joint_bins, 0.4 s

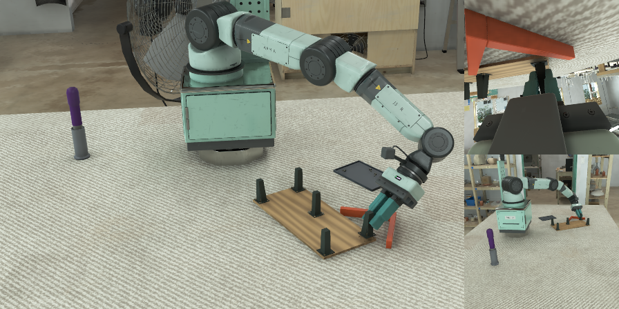R joints -47 90 7 35 -54 85 -49, 507 309 47, 35 -69 -64, 89 46 -1, 15. Camera 1819 -7 840, -91 0 -42, 3 100 -4

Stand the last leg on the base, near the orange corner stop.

129 132 127 123 128 128 127 1
